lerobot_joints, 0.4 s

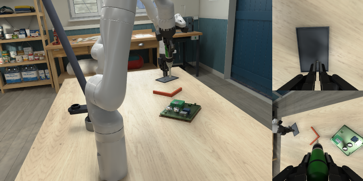R joints 31 18 -23 95 -2 41 -51, 387 110 1061, 18 44 -88, 4 -90 -44, 37. L joints -30 42 -4 97 3 41 -2, 489 553 816, 0 0 -100, 45 -89 0, 6. Camera 71 -945 1265, 12 93 -34, 99 -16 -7
{"right_j1.pos": 31.1, "right_j2.pos": 17.8, "right_j3.pos": -22.5, "right_j4.pos": 95.1, "right_j5.pos": -1.7, "right_j6.pos": 41.3, "right_j7.pos": -50.5, "right_grip.pos": 43, "left_j1.pos": -30.1, "left_j2.pos": 41.5, "left_j3.pos": -3.8, "left_j4.pos": 97.3, "left_j5.pos": 3.5, "left_j6.pos": 41.5, "left_j7.pos": -2.0, "left_grip.pos": 7}

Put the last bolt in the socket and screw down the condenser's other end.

{"right_j1.pos": 31.0, "right_j2.pos": 17.6, "right_j3.pos": -22.6, "right_j4.pos": 95.2, "right_j5.pos": -1.8, "right_j6.pos": 41.2, "right_j7.pos": -50.4, "right_grip.pos": 33, "left_j1.pos": -24.0, "left_j2.pos": 41.4, "left_j3.pos": 5.0, "left_j4.pos": 97.5, "left_j5.pos": -4.9, "left_j6.pos": 41.5, "left_j7.pos": -25.9, "left_grip.pos": 9}
